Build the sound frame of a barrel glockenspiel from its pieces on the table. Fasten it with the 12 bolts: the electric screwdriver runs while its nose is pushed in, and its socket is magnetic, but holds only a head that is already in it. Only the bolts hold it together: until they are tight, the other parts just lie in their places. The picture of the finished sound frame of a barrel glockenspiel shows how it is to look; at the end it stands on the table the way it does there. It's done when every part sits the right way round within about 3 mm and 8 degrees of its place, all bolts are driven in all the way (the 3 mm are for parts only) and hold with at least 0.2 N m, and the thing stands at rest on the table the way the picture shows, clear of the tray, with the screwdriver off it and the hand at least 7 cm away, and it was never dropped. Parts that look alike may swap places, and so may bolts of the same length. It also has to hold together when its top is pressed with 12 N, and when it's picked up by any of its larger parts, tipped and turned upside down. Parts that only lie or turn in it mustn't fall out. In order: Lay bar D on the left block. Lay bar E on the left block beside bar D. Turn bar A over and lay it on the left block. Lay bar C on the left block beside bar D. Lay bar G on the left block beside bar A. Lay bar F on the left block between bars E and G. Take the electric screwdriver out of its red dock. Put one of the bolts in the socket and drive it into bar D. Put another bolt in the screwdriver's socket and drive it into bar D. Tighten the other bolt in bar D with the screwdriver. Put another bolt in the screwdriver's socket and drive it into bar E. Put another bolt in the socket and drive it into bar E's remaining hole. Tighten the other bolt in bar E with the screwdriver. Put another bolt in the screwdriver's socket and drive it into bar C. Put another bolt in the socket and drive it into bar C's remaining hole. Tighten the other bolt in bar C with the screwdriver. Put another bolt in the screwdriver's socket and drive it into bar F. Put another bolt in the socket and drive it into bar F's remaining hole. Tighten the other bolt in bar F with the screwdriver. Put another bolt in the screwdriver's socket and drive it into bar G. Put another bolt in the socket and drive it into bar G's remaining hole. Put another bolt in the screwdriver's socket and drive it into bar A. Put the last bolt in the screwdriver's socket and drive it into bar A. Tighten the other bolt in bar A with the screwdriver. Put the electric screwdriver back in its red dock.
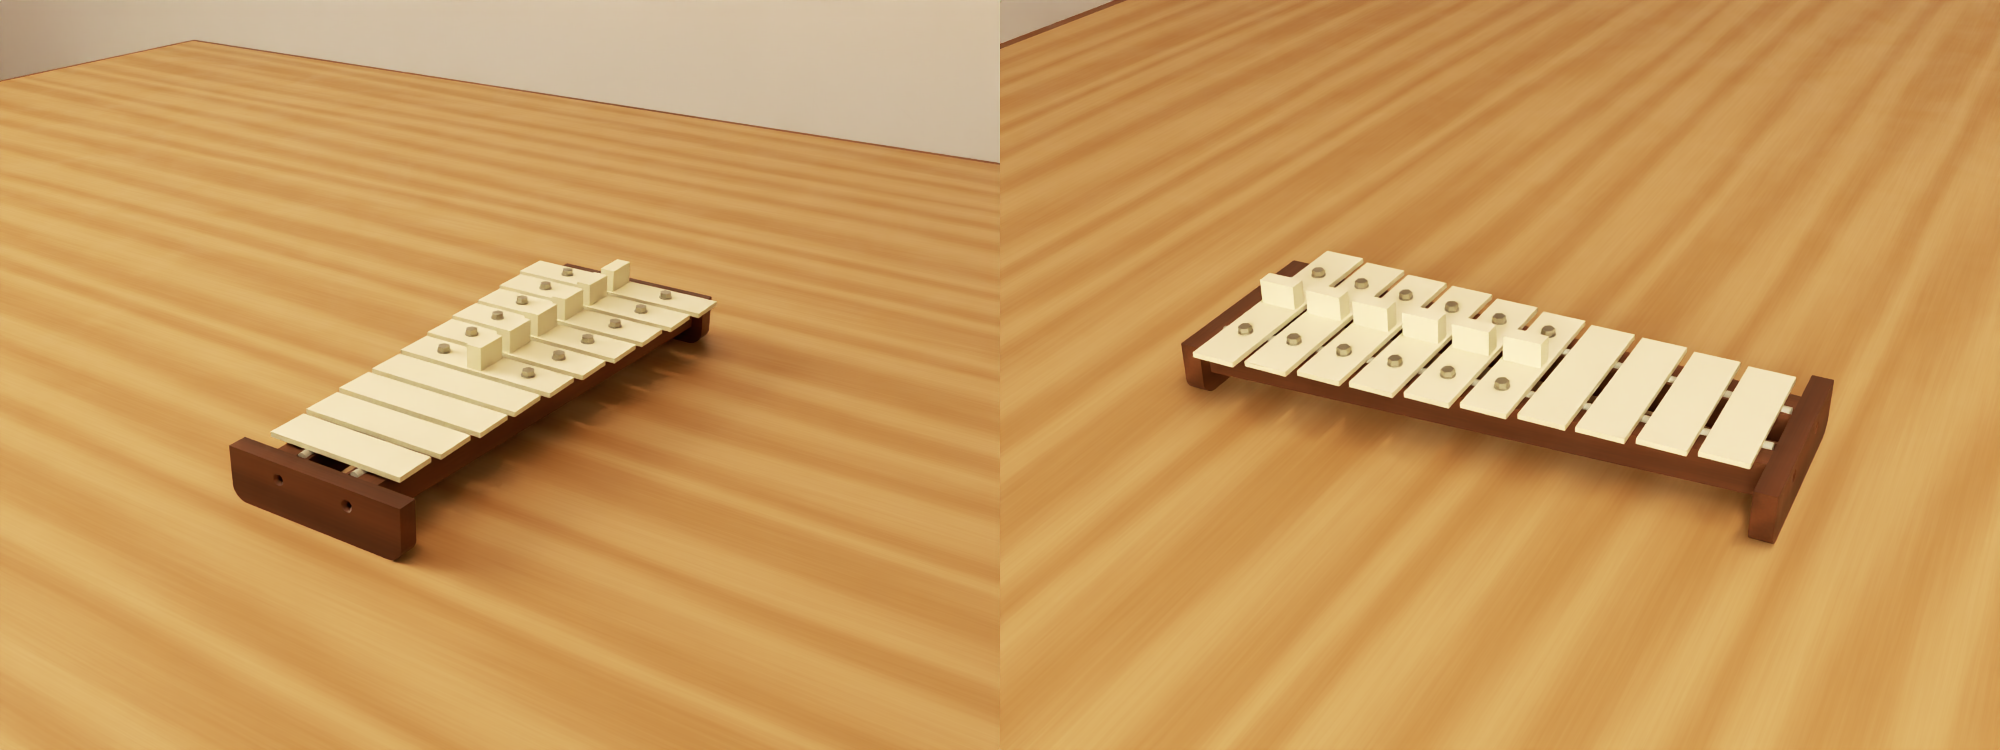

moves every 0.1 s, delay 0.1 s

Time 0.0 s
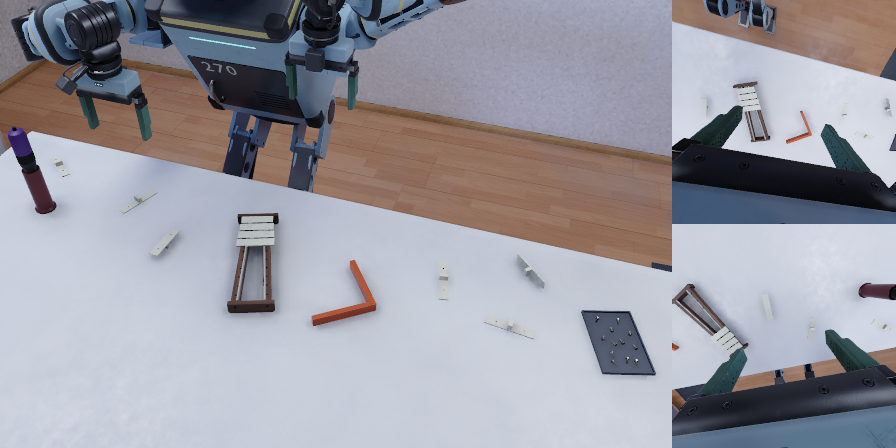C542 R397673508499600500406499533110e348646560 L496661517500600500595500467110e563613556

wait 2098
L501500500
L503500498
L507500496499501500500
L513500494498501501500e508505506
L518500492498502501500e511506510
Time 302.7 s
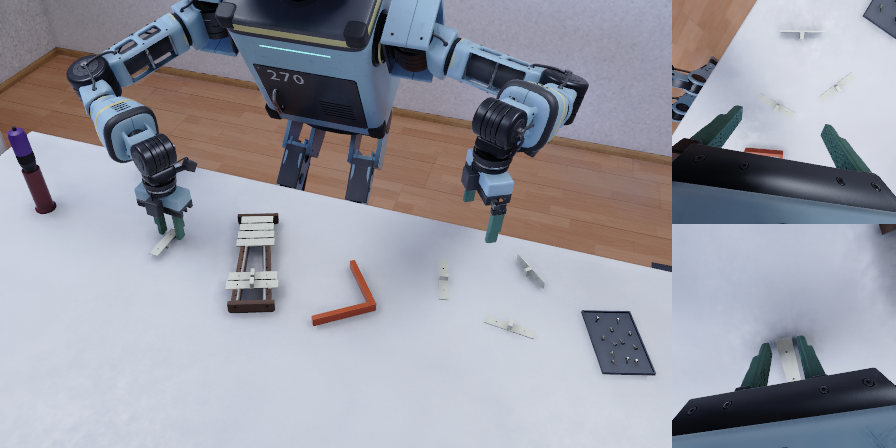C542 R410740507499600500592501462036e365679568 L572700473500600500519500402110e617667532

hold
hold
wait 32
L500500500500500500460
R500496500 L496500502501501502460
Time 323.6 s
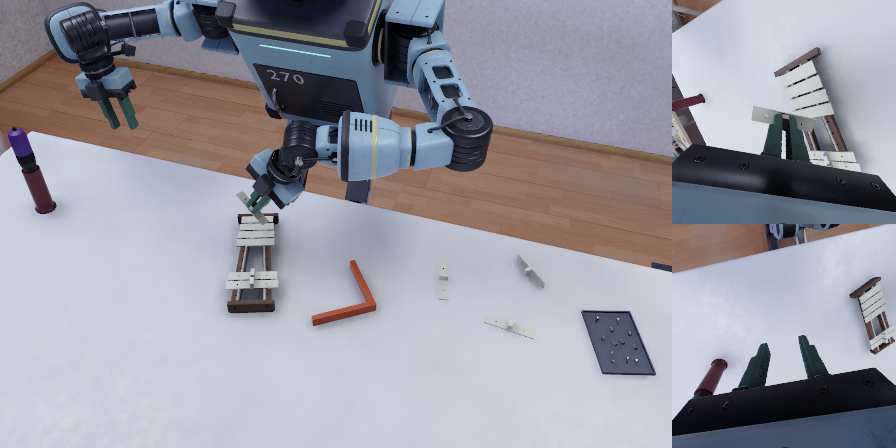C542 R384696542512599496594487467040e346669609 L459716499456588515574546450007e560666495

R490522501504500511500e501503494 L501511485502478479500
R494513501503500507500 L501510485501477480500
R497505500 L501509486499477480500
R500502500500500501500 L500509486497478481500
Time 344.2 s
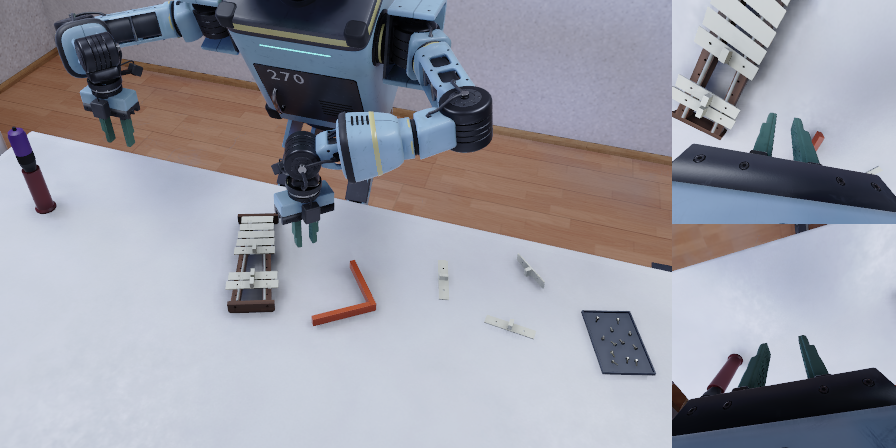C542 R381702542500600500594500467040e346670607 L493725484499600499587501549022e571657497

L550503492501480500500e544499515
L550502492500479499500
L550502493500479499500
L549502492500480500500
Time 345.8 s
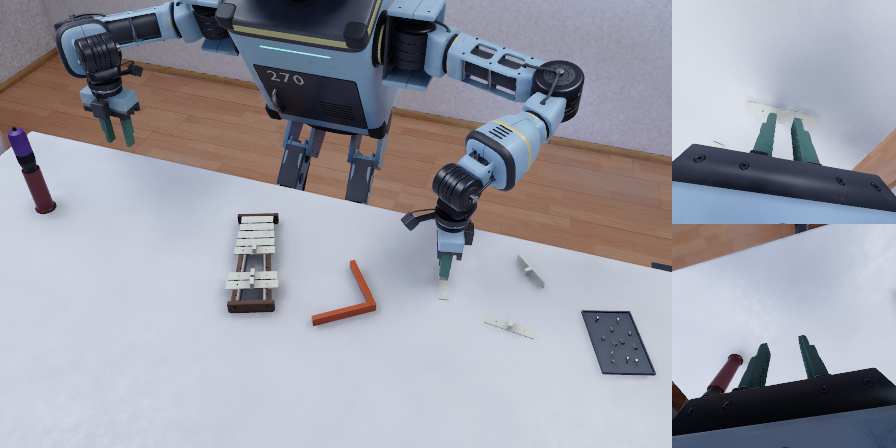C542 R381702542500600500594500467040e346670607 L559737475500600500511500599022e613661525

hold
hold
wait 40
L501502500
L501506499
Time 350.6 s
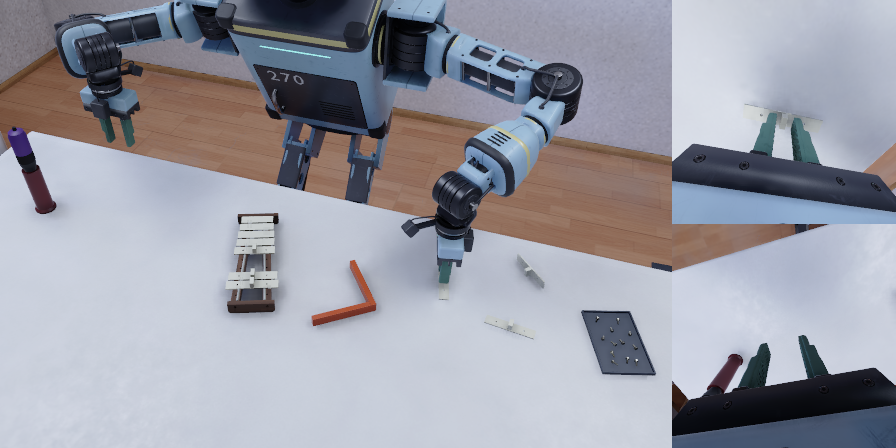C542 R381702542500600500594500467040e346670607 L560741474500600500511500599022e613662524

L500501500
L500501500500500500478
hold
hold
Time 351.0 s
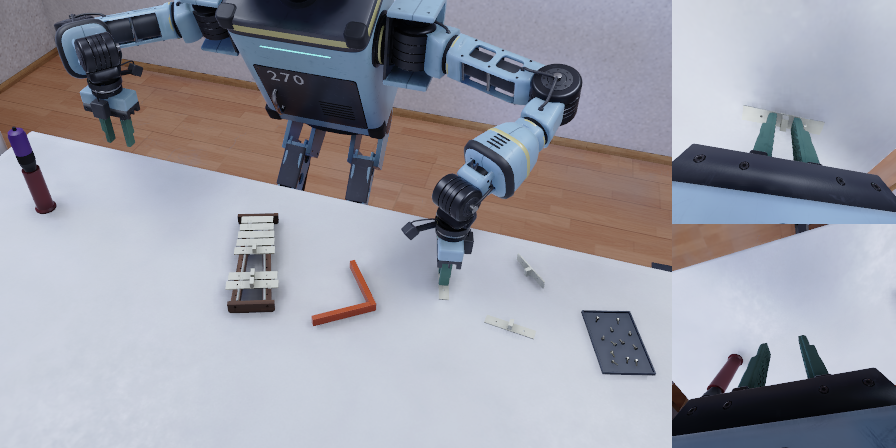C542 R381702542500600500594500467040e346670607 L560741474500600500511500599010e613662524

hold
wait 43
L500496500
L500491501
L499482500
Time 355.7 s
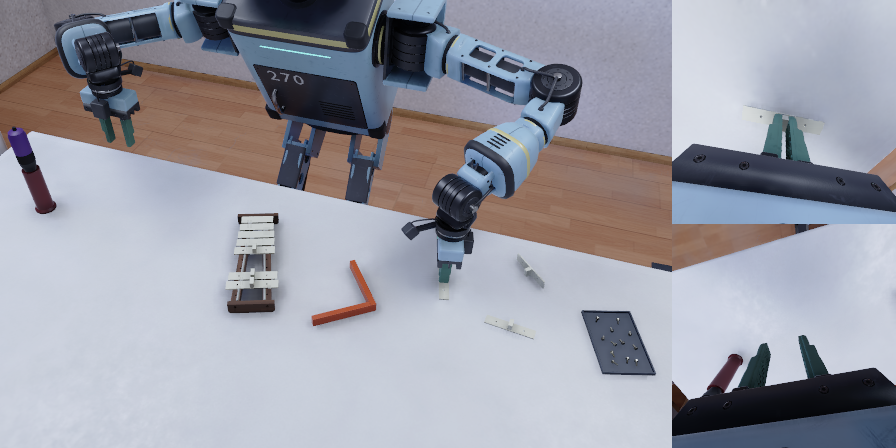C542 R381702542500600500594500467040e346670607 L560740474500600500511500599007e613661525

L498473499500501500500
L490471498500504500500
L480474497500508500500
L468482495500513500500
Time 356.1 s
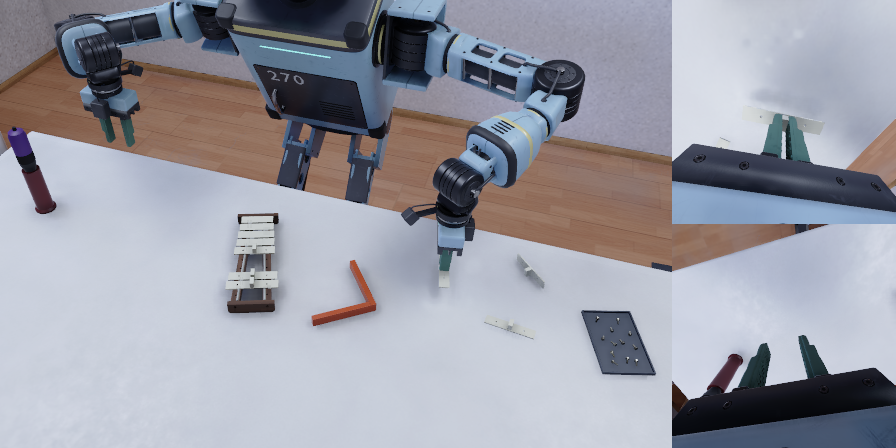C542 R381702542500600500594500467040e346670607 L557729473500600500515500599007e612659524

L458492494500517500500
L453497493500519500500
L452498493500520500500e466495471
L451499493500520500500
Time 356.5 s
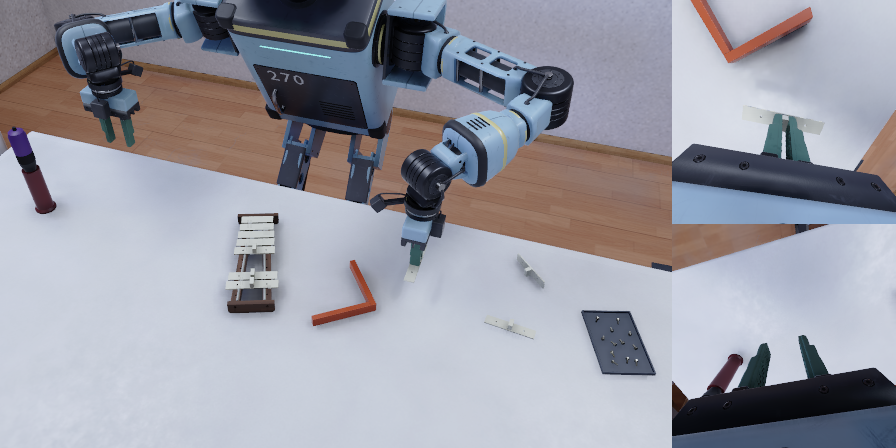C542 R381702542500600500594500467040e346670607 L538725470500600500541500591007e599657511

L451499493500520500500
L451499493500520501500
L452498493500520501500
L452498493500520500500e458497482
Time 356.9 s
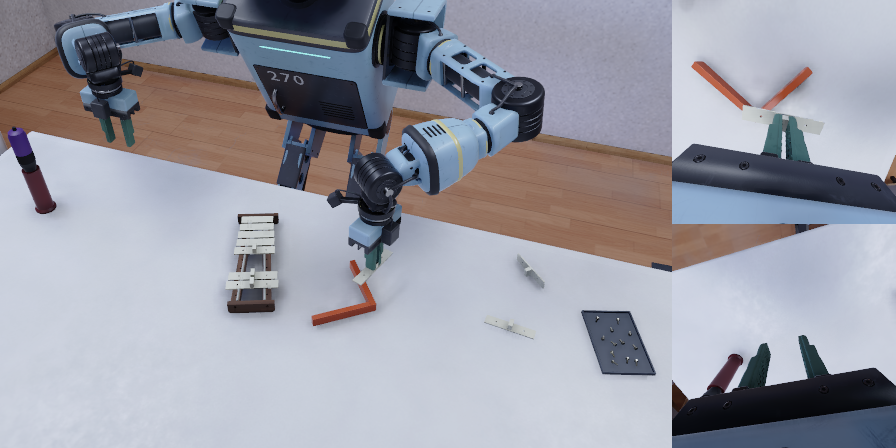C542 R381702542500600500594500467040e346670607 L516725467500600501567500574007e582658501

Re500499500 L451498493499520500500
L450498493499520500500
L451499492500520501500
L452501493500520500500
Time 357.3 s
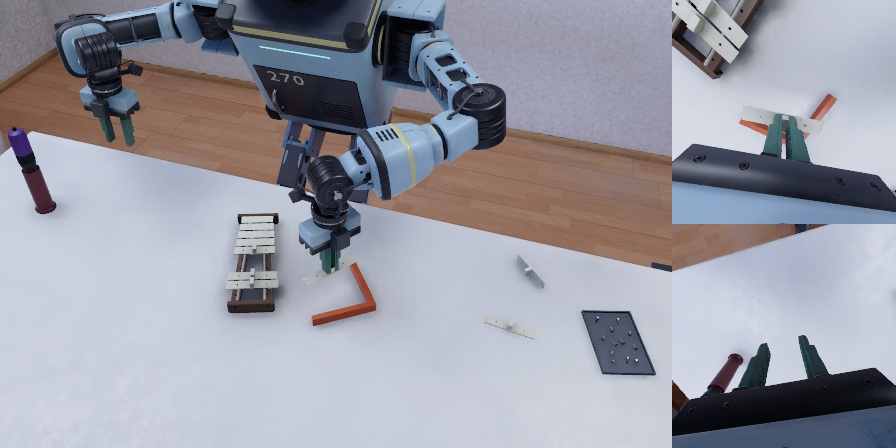C542 R381702542500600500594500467040e346670607 L495724463500600500586500550007e561657494

L451498492499520500500
L451498493499520500500
L453499493500519501500
L459501494500517501500e455503506
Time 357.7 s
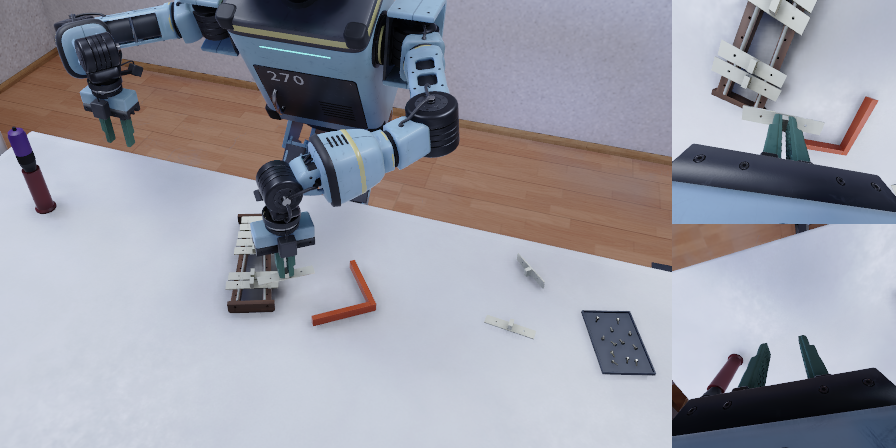C542 R381702542500600500594500467040e346670607 L473724460500600501598500522007e539660494

L468505496499513500500
L479511497499508500500
L490519498500504500500
L497517498
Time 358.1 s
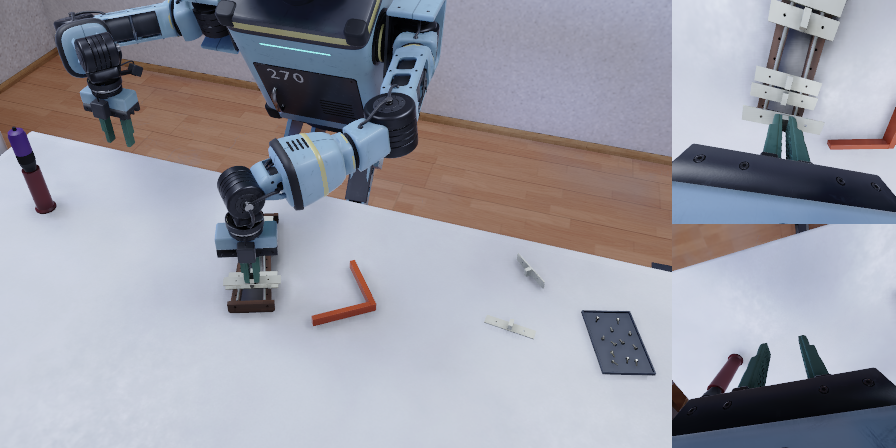C542 R381703542500600500594500467040e346669607 L461728458500600501600500505007e527663496

L500513500
L500507500
hold
hold
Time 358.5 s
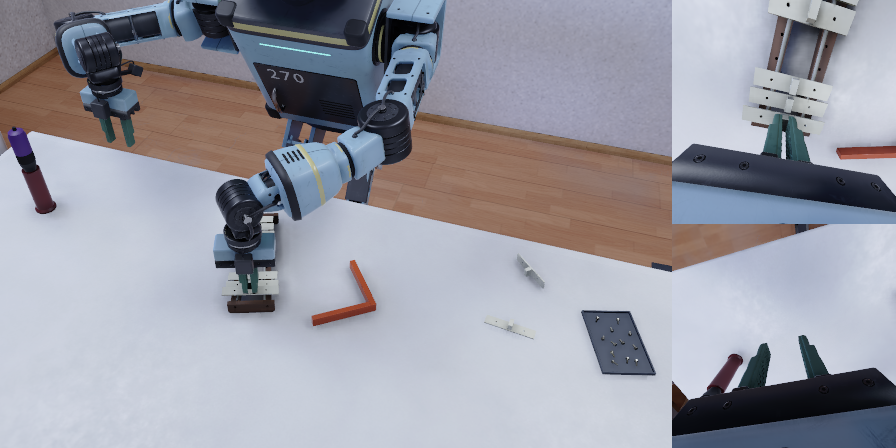C542 R381702542500600500594500467040e346669607 L460732458500600500600500504007e526665496

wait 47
L500501500
L500503500
L501505500
L501505500
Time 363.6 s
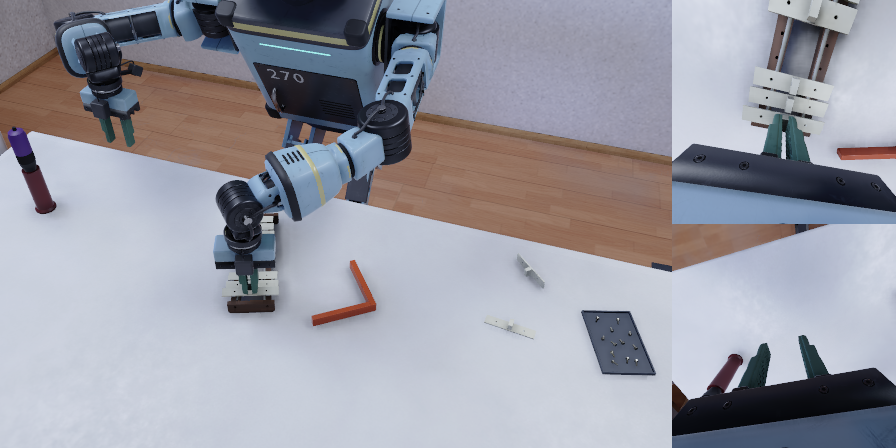C542 R381702542500600500594500467040e346669607 L461733458500600500600500504007e526666496

hold
L500501500
hold
hold
hold
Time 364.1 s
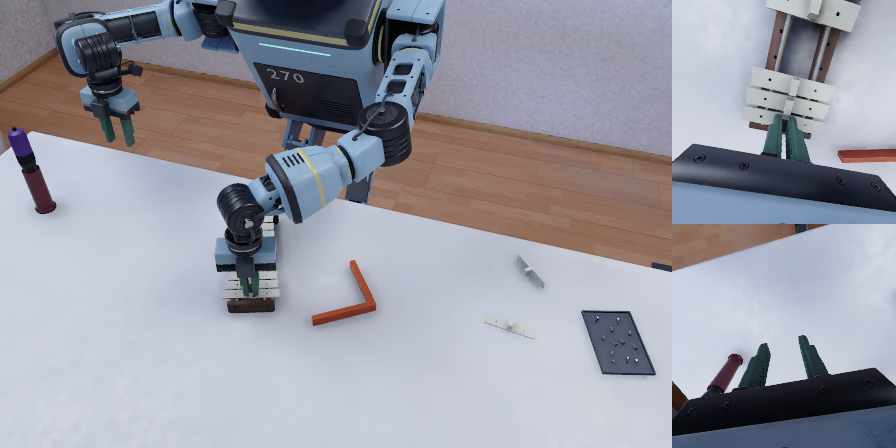C542 R381702542500600500594500467040e346669607 L461734458500600500600500504007e526666496

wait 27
L500500501500500500514
L500500501500500500513
L500500500
hold
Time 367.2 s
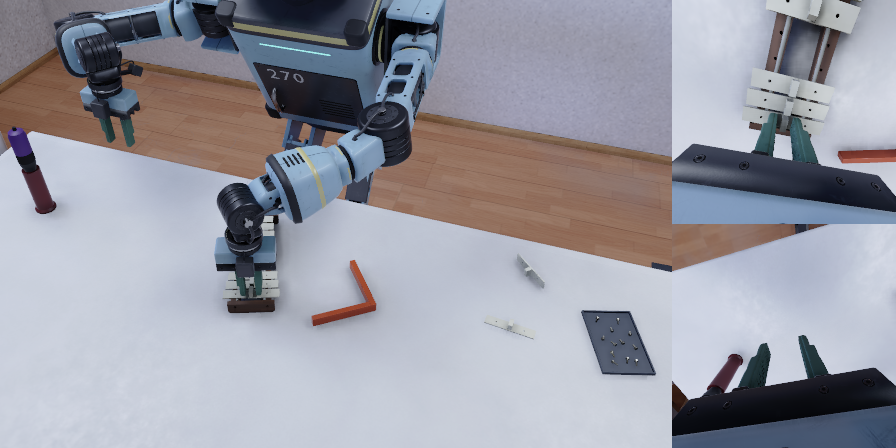C542 R381702542500600500594500467040e346669607 L461734458500600500600500504020e526666496

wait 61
L500497500
L500492500
L502484500500501500505
L505477501
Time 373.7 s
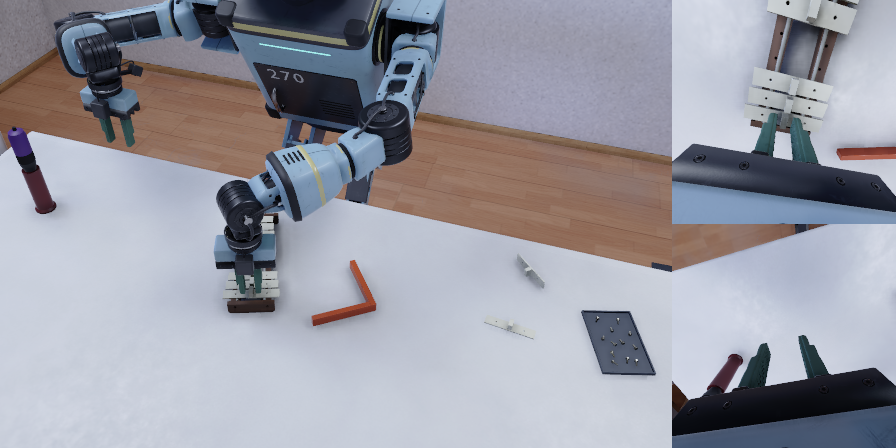C542 R381702542500600500594500467040e346669607 L461731458500600500600500504022e527664496

L516478502501504498500e514484495
L532487503503508494497
L545495504504511492500
L551500505505512492500
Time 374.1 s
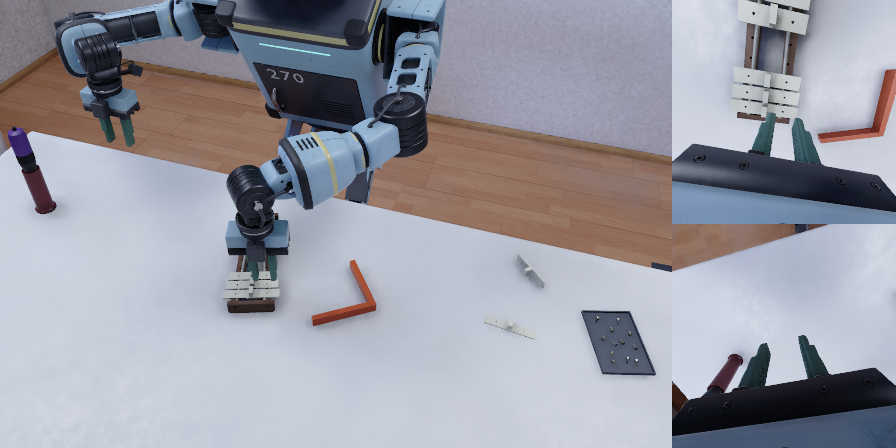C542 R381702542500600500594500467040e346669607 L474724460507600503600493493022e537659494

L553502506506513491500e534495496
L553502507506513491500
L553501507507513491500
L553500505507513492500
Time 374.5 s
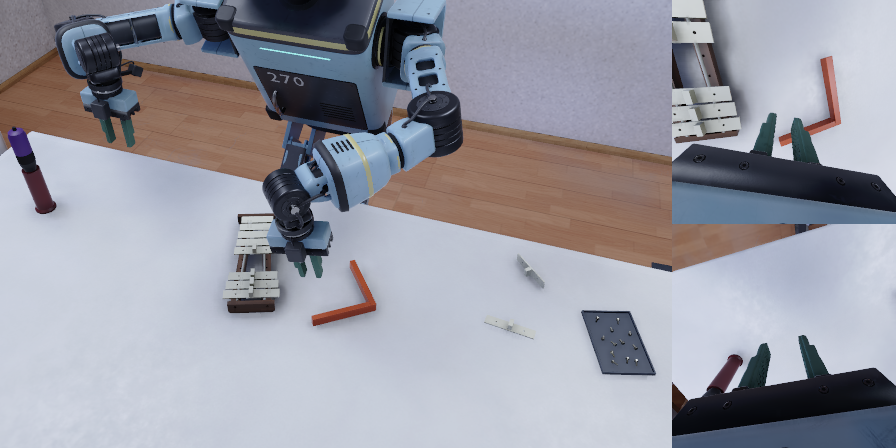C542 R381702542500600500594500467040e346671607 L497725463521597510595483472022e553658493

L554503506508513492500e530496504
Re501498501 L553502507508512492500
L552501506508512492500
L552504507509512492500
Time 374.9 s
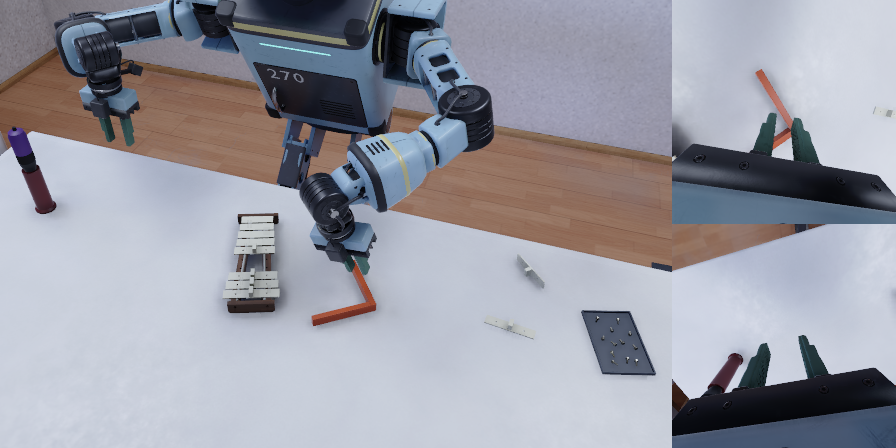C542 R381703542500600500594500467040e347670607 L521726466534593516585477452022e566657495

L551501505509512493500
L553502505509512493500e526497508
L553501505509511493500
L552501506510511493500
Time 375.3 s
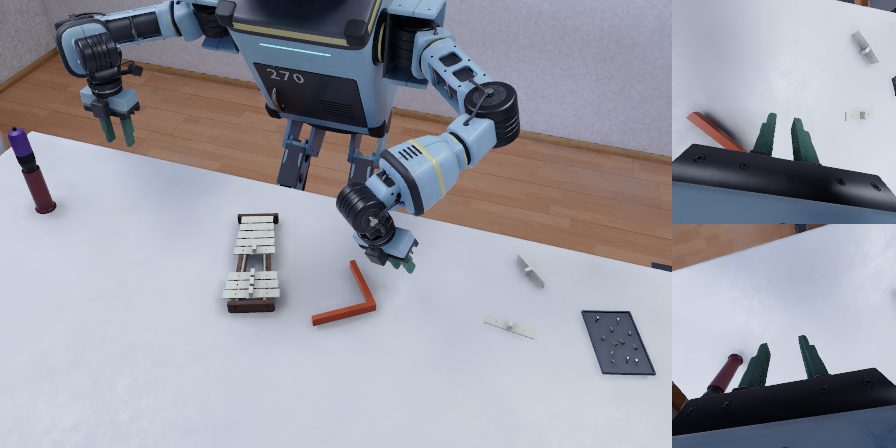C542 R381702542500600500594500467040e347670607 L544727468546586521572477435022e578656499

L553502507511511493500
L552500506511511493500
L552500507511510493500e522498511
L552501507511510494500
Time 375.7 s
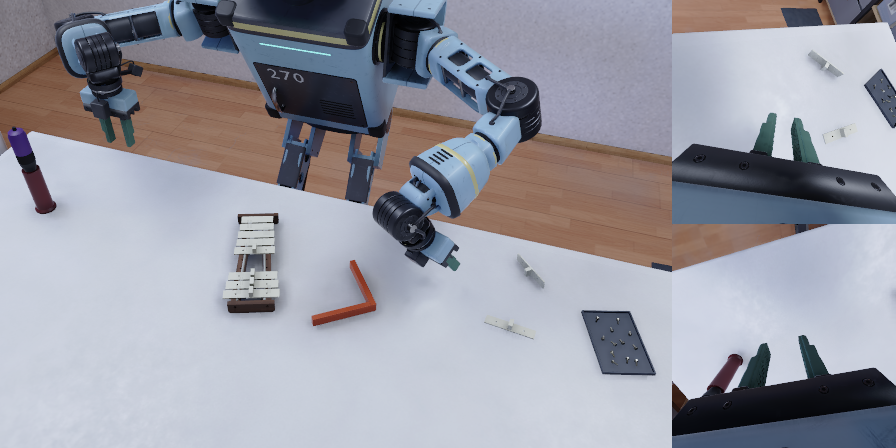C542 R381702542500600500594500467040e346670607 L567727472558577526558483420022e589657505

L552501506512510494500
L552501506512509494500
L549502506512508494500
L543502505511507495500e513500509
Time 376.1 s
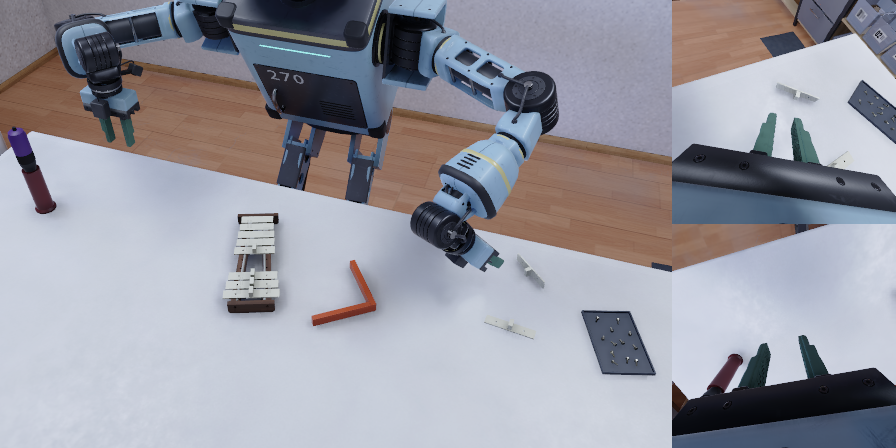C542 R381702542500600500594500467040e346670607 L589728475568567530545494411022e598658510

Re500499500 L532506504508506496500
L517512502504503498500e502505502
L507516500502501499500
L503517500
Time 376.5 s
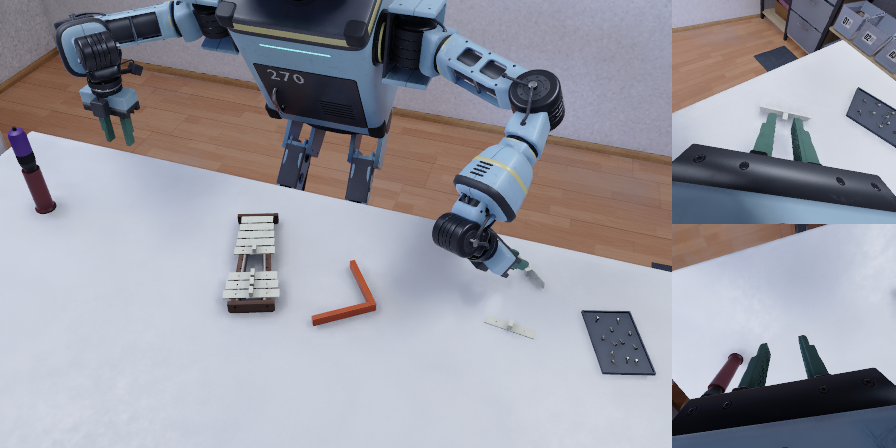C542 R381702542500600500594500467040e346670607 L599733476572561533540501409022e600660511

L500509499
hold
hold
hold
hold
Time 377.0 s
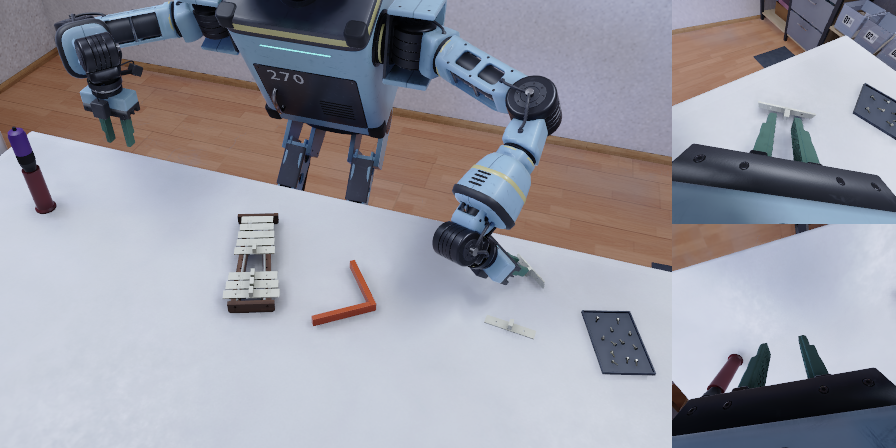C542 R381702542500600500594500467040e346670607 L599735476572561532540501408022e599661511

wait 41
L502501500
L504504501
L507507501
L509510502500501500500
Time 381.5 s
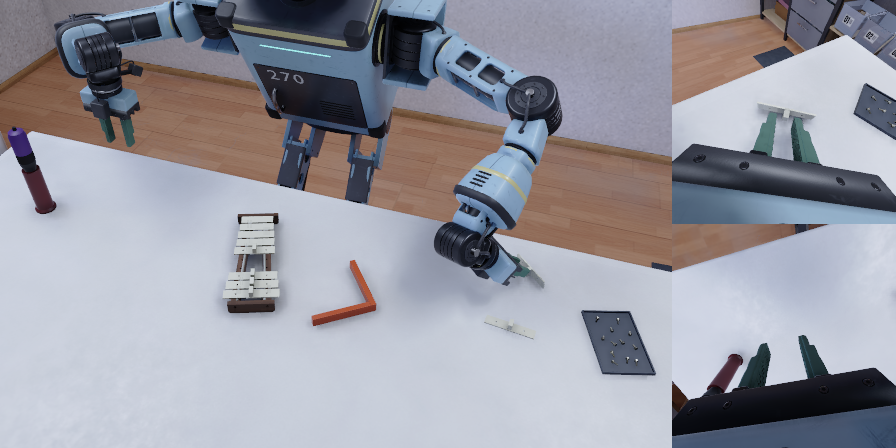C542 R381702542500600500594500467040e346670607 L601737476572561532540501408022e599661511

L509510502
L507508502
L504505501
hold
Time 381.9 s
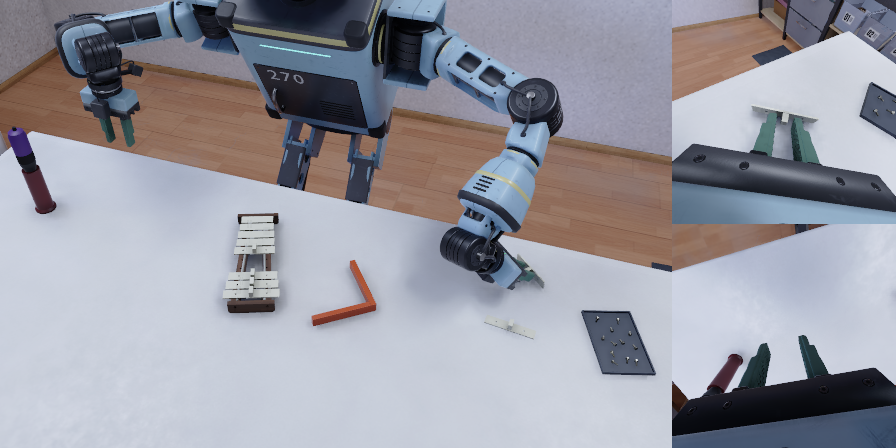C542 R381702542500600500594500467040e346670607 L604740477572561532539501408022e600663512

hold
L500500500500500500478
hold
hold
hold
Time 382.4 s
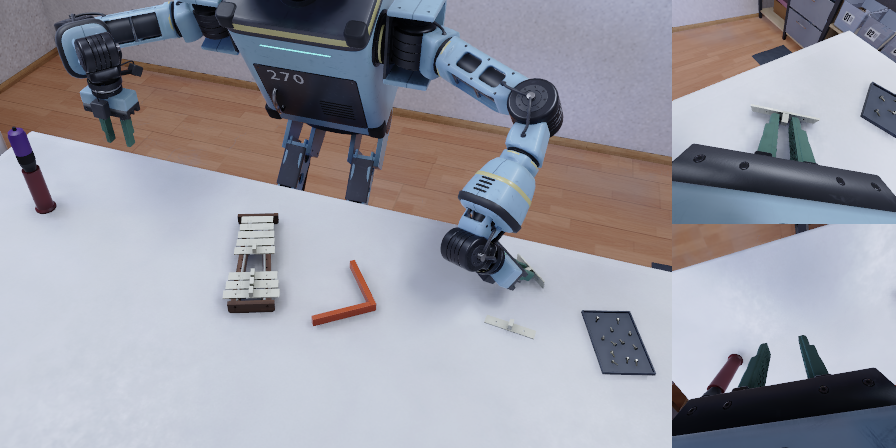C542 R381702542500600500594500467040e346670607 L604740477572561532539501408007e600663512

hold
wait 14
L500499500499500501500
L500498500498500503500
L501497501497500506500
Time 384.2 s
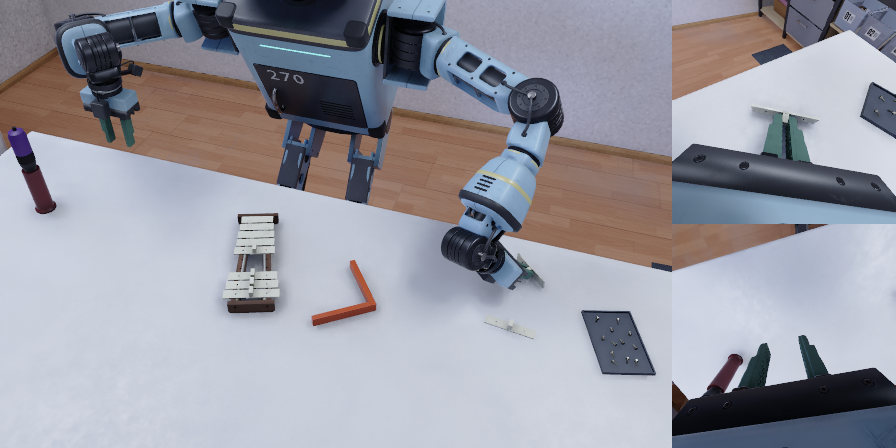C542 R381702542500600500594500467040e346670607 L604740477571563531539500408007e601662513

L502498501495500511500
L502499501493500515500
R500500500 L503499501493500517500
L503499501493500518500
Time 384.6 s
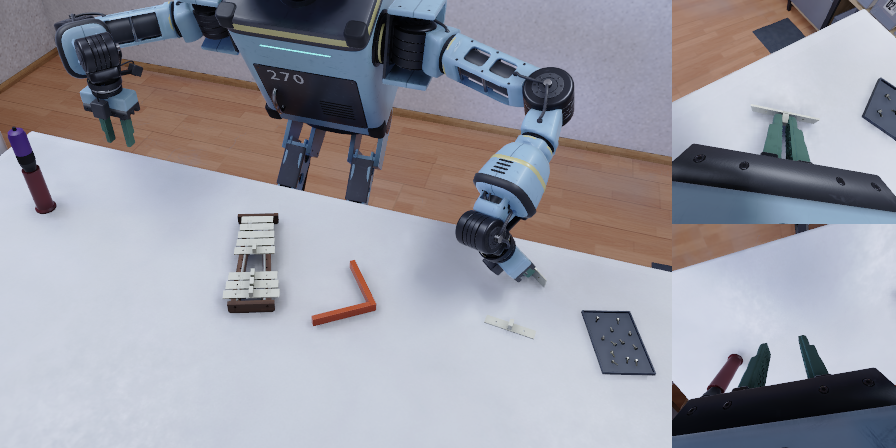C542 R381702542500600500594500467040e346670607 L605739478557579524539500408007e611660522

L502499501493500518500
L501499501493500517500
L501498501493500517500
L502498500493500517500
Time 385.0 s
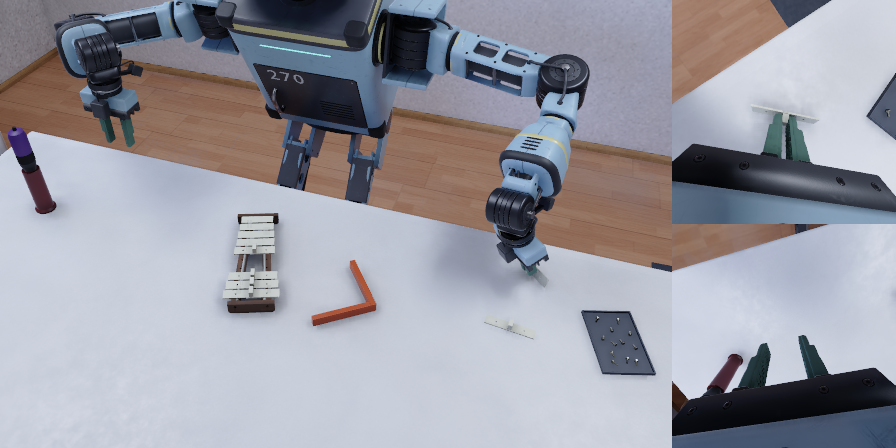C542 R381702542500600500594500467040e346670607 L606739478533593514539500408007e620660535

L502498500493500517500
L502498501493500517500
L501498501493500517500
L502499501493500517500
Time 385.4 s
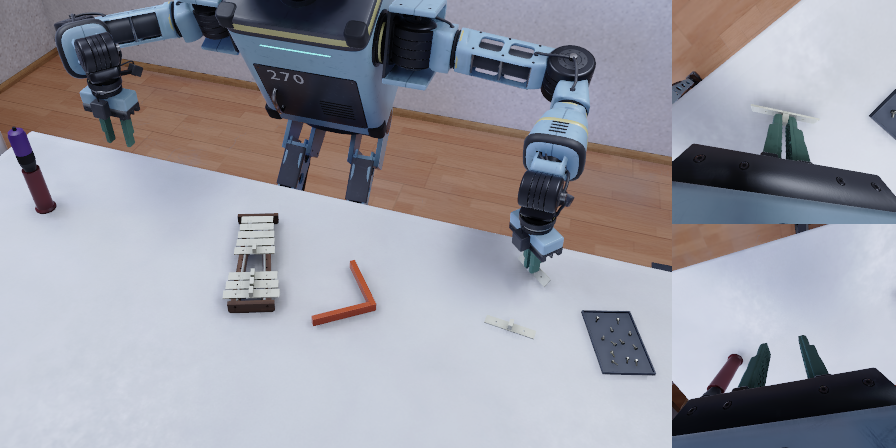C542 R381702542500600500594500467040e346670607 L606738478508600503539500408007e625662547

L502500501493500518500e508508525
L502501500493500518500
L503501500493500517500
L503501501493500517500
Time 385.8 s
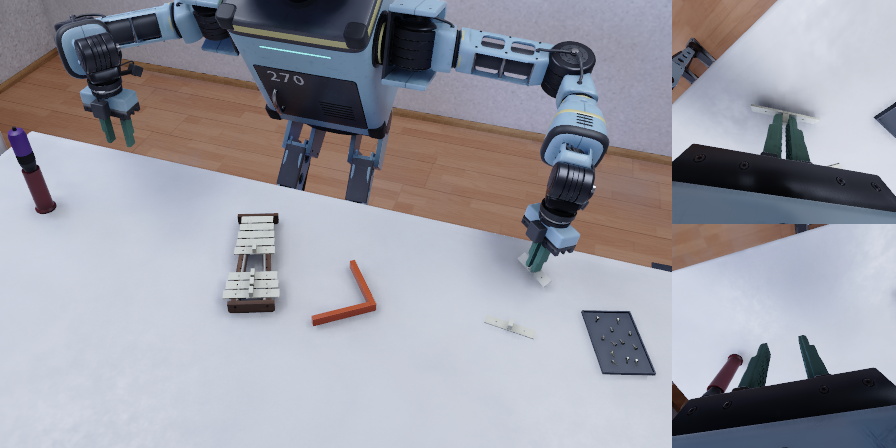C542 R381702542500600500594500467040e346671607 L607738478481598492539500408007e628665557

L503501502493500517500
L502500501493500517500e502510515
L502500501494500515500
L502501501495500513500
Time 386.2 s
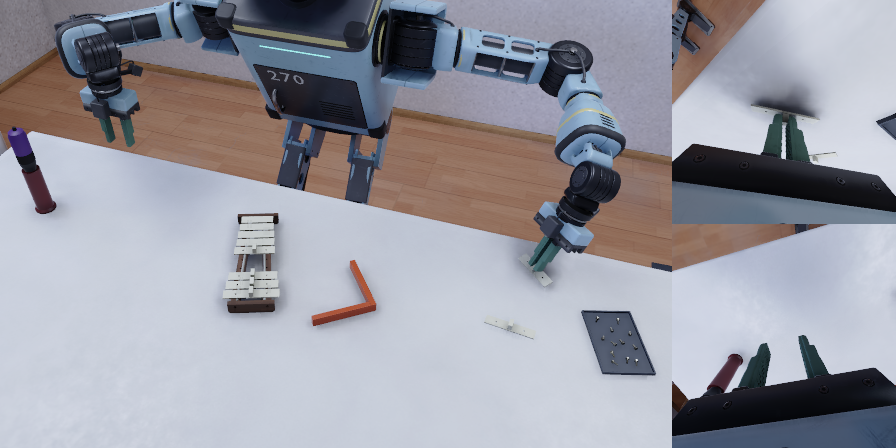C542 R381702542500600500594500467040e346670607 L608738479458589482539500408007e629668563

L501502501496500510500
L501501501496500509500
L501501501497500508500
L501501501497500508500
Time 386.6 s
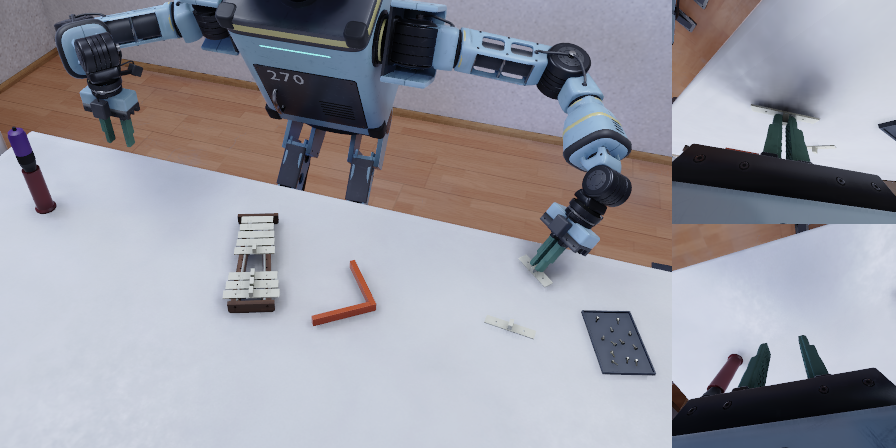C542 R381702542500600500594500467040e346670607 L609739479445580477539500408007e629670565

L501501500497500507500
L501501500497500507500
L501501500497500507500
L501501500497500506500
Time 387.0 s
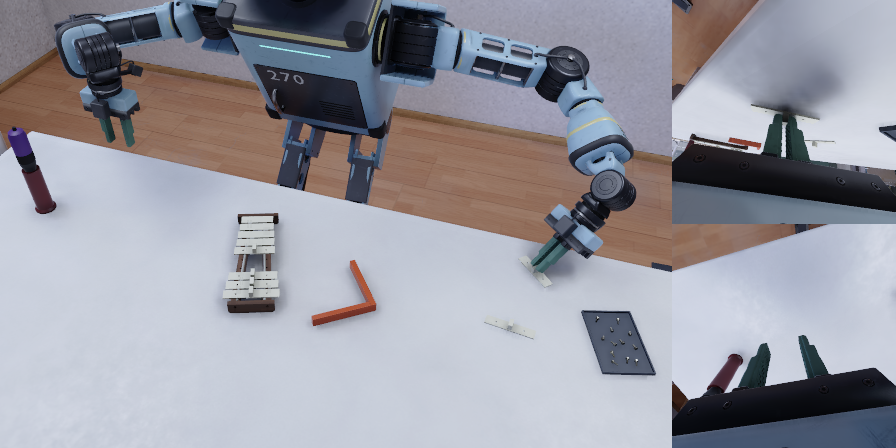C542 R381702542500600500594500467040e346670607 L609739479437573473539500408007e629672565

hold
L500500500500500501515
hold
hold
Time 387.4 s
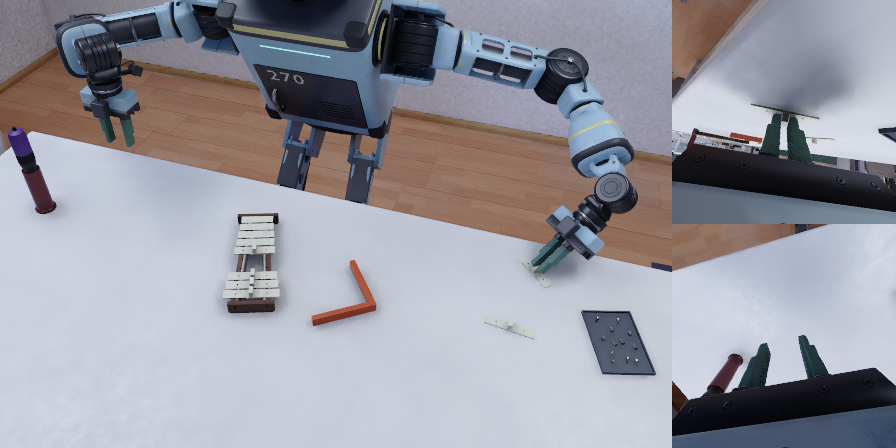C542 R381702542500600500594500467040e346670607 L609739479435570472539500408022e629673565

hold
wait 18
L500500500501500499500
L500500500501500497500
L500500500502500493500
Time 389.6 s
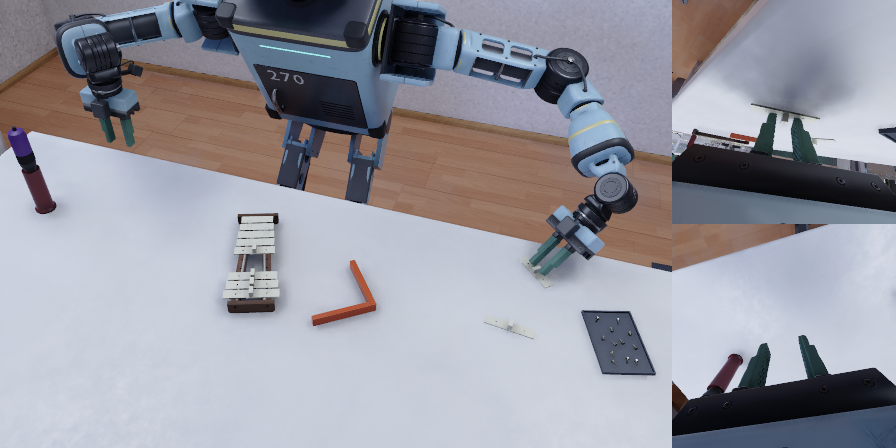C542 R381702542500600500594500467040e346670607 L609739479436572473539500408022e629673565

L500500501504500489500
L499499500506500485500
L499499500508500482500
L500499500509500479500
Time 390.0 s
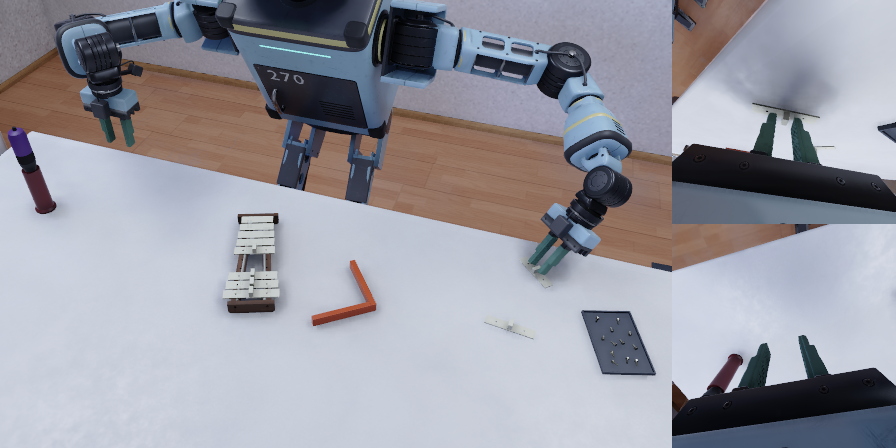C542 R381702542500600500594500467040e346670607 L609739480453586480539500408022e630668564

L500498499509500478500
L500497500509500479500
L500497500508500480500
L500498500507500483500
